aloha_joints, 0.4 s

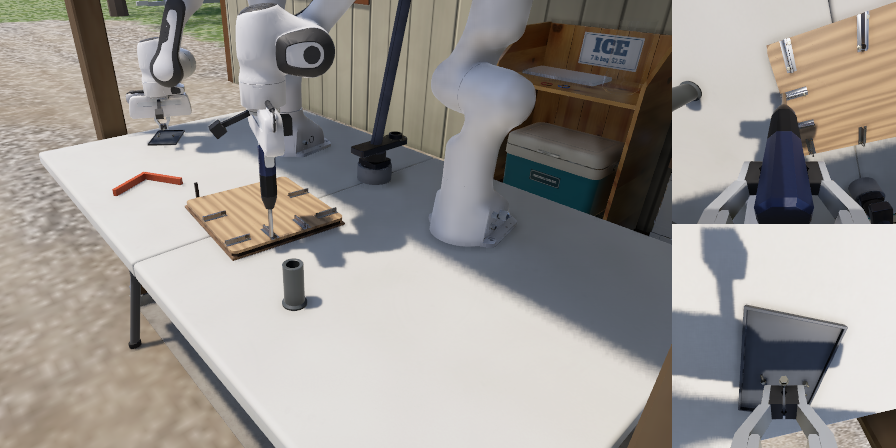R joints -61 18 8 147 -7 15 -112, 336 -705 53, 0 1 -100, 91 -41 0, 2. L joints 15 -8 16 147 4 41 6, 441 134 216, 1 0 -100, -37 -93 0, 33. Camera 946 966 587, -56 -67 -48, -77 64 0
[0.261, -0.141, 0.277, 2.563, 0.063, 0.708, 0.108, 0.42, -1.061, 0.312, 0.133, 2.568, -0.125, 0.268, -1.961, 0.02]

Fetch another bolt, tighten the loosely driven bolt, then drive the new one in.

[0.262, -0.133, 0.277, 2.570, 0.067, 0.698, 0.106, 0.00, -1.101, 0.110, 0.341, 2.672, 0.138, 0.406, -2.041, 0.00]
